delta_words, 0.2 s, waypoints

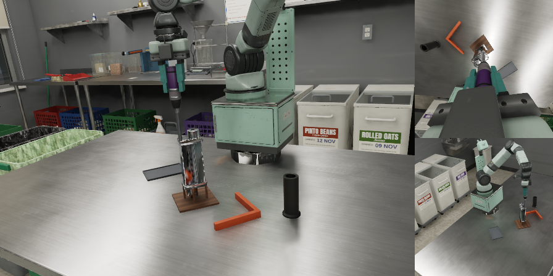R -101 129 906, 0 100 1, -99 0 17, 32. Camera 480, -3 29 96, 100 9 0

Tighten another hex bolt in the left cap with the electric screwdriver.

R up 11 tipaway 0 close 10
